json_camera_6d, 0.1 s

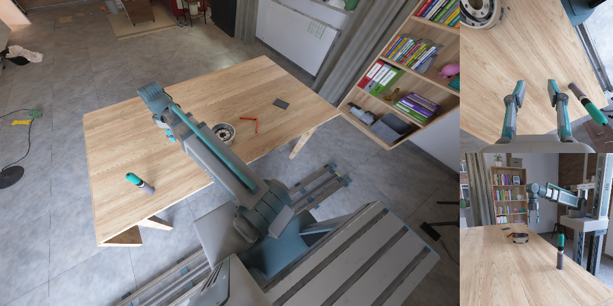R -266 -87 735, 5 53 84, -7 84 -53, 43. Base. Camera 844, 0 -52 -85
{"arm": {"position": [-0.266, -0.087, 0.735], "rotation": [0.996, 0.037, -0.079, -0.073, 0.844, -0.531], "gripper": 0.043}, "base": [0.000, 0.000, 0.000]}

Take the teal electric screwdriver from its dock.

{"arm": {"position": [-0.311, -0.050, 0.697], "rotation": [0.998, -0.066, 0.004, 0.058, 0.845, -0.531], "gripper": 0.046}, "base": [0.000, 0.000, 0.000]}
